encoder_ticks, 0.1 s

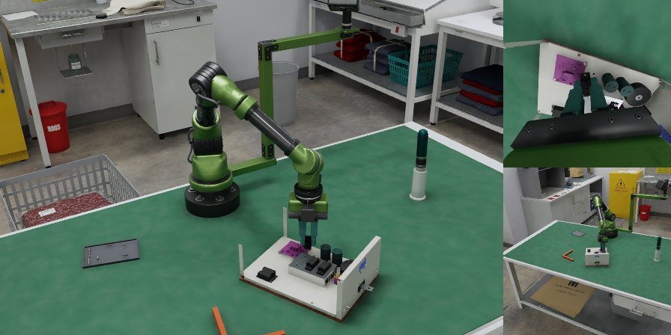R joints 24 35 47 106 -48 62 56, 400 91 72, 0 0 -100, 57 82 0, 17. Camera 1417 -569 905, -79 40 -46, 47 88 -4
2317,2446,2581,3257,1499,2750,2690,17

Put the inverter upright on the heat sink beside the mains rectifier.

2318,2444,2556,3234,1515,2760,2740,11
